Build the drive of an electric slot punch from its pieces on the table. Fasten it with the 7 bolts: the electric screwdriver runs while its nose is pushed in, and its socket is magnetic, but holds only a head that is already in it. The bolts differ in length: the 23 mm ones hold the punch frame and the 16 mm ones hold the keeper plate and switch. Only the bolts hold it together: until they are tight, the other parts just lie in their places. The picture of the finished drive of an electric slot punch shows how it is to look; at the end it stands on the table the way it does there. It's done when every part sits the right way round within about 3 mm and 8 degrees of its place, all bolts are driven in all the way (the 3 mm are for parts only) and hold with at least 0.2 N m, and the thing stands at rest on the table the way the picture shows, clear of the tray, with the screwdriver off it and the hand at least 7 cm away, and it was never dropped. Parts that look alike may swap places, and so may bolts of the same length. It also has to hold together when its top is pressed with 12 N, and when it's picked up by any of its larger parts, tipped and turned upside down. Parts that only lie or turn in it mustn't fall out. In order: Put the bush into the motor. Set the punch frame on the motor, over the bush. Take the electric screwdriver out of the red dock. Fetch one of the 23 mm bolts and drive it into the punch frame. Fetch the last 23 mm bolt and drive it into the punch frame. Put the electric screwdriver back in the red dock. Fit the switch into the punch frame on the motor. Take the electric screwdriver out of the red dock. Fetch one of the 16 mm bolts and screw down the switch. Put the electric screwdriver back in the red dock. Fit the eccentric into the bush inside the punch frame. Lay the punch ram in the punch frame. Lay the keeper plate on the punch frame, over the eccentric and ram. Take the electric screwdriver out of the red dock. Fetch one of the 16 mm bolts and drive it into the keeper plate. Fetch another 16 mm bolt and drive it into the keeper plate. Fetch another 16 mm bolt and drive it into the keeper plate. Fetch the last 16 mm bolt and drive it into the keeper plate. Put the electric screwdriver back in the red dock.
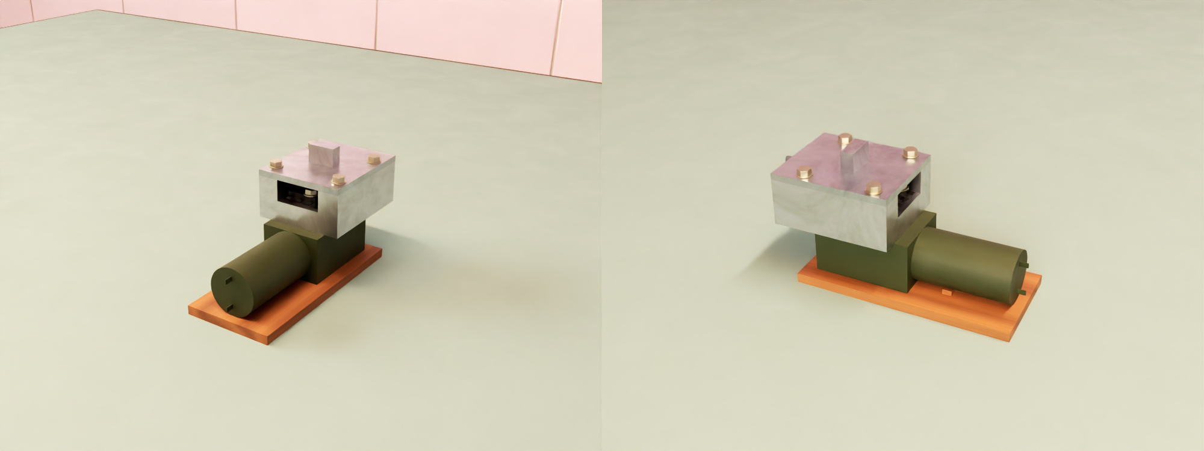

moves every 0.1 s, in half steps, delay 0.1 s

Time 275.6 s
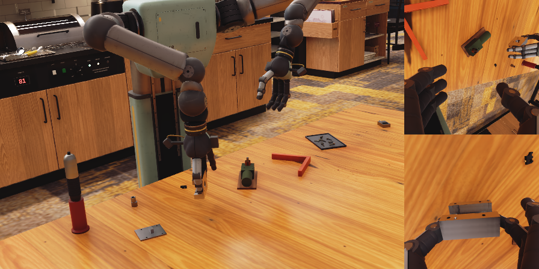C520 R488649579506600507520492598063t500458645i523578645m500538646r477586642e423547606 L544615654459582459443442442074t500547645i523455647m500455647r477455646e603535751

R539480561524558490500
R539480563528558493500
R541480562529556495500e493520499
R543480561531556496500
R542482564532556498500m500456485
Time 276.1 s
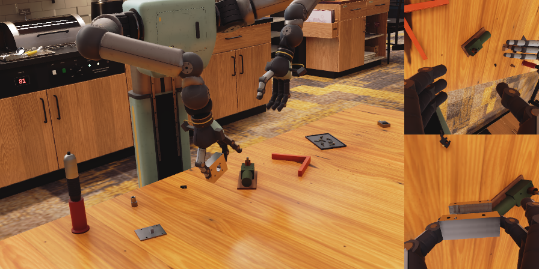C520 R500644595521595523566469569063t500458645i523578645m500538646r477586642e418552605 L544615654459582459443442442074t500547645i523455647m500455647r477455646e603535750

R540484565534554501500
R542480564537552502500
R542480564539552503500
R539480563540552505500
R539482561539548508500
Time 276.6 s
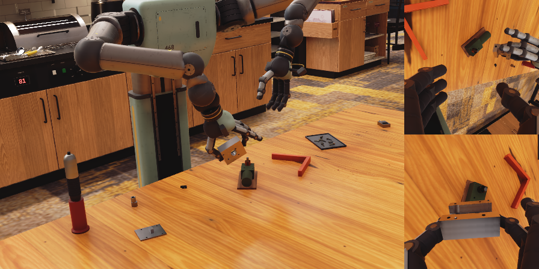C520 R512639613536585538589457514063t500458645i523578645m500538646r477586642e416562605 L544615654459582459443442442074t500547645i523455647m500455647r477455646e603535750

R542484564542546509500e502538504
R541484562542546509500
R539482563545544511500
R538480559545540511500
R540484560546538513500
